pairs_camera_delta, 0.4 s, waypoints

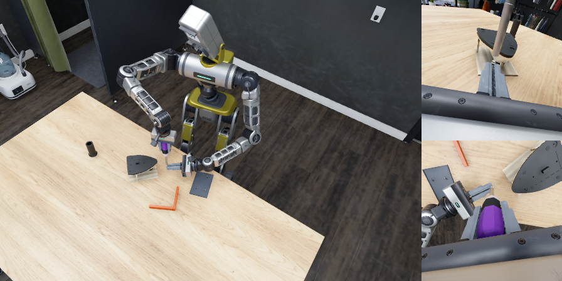R -222 41 1562, -5 64 76, -98 -17 8, 32. L -219 139 1681, -99 7 10, 1 -76 65, 3. Base. Camera 2222, 5 -64 -76

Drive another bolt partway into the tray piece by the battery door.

R: position x=-2 y=+12 z=+15 rotation rx=-0.2 ry=-0.1 rz=+0.0 grip=-31 | L: position x=+0 y=+0 z=+0 grip=+3 | base forward=+0 left=+0 turn_left=+0.0
